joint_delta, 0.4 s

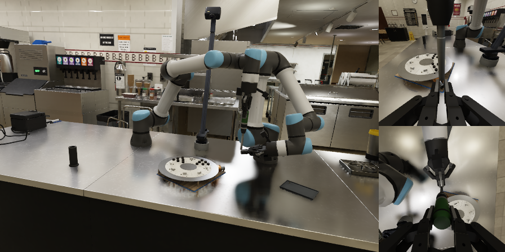R joints 57 35 46 80 91 -21, 346 260 334, 0 -2 -100, 98 -20 0, 30. L joints -42 1 138 69 49 13, 347 284 138, -9 -96 -26, -100 10 -1, 8. Camera 1476 231 532, -95 -21 -25, -23 97 5

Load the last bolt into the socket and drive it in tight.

R467442602545501467470 L484531443485516478501
